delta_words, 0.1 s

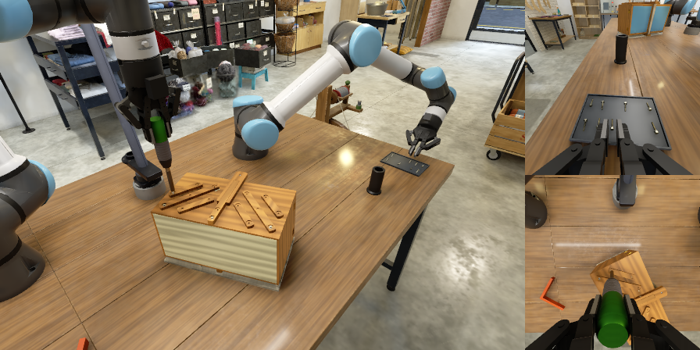R -230 272 574, 0 100 1, 69 -1 72, 31. L 565 577 981, -56 52 -64, -75 0 66, 10. Camera 619, -1 57 82, 100 3 0

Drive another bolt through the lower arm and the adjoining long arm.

R down 4 tipaway 0 close 10
